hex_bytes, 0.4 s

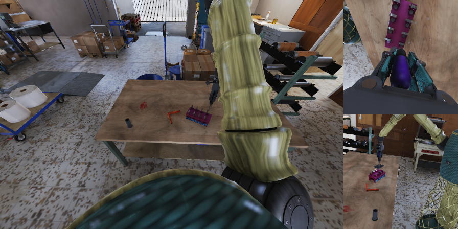R 334 584 735, 0 100 -1, 47 1 88, 29. Base. Head -27 47. Camera 1618, 0 73 68, 100 0 0

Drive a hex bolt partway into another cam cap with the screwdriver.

7F28157F7800800800DEA800800800800800
